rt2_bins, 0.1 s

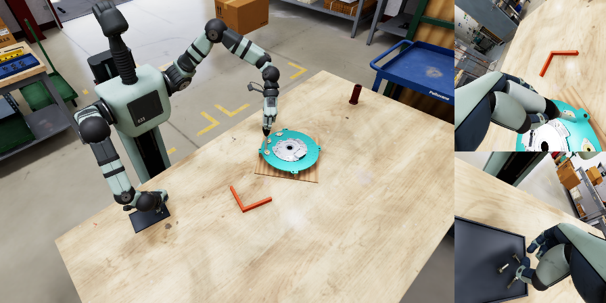R 422 -171 23, 0 0 -100, -68 73 0, 3, tips 15 28 91, 15 51 92, 5 36 62, -8 34 56. L 518 344 200, 0 -5 -100, -74 67 -4, 27, tips 13 -19 105, 20 -59 105, 5 -58 105, -9 -36 47. Base. Camera 1124 -329 983, -56 41 -72, 65 75 -7

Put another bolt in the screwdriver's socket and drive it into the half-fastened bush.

0 128 128 128 128 128 128 246 128 128 128 128 128 128 128 128 128 128 128 128 128 128 129 128 128 128 217 128 128 128 128 128 128 128 128 128 128 128 128 128 128 128
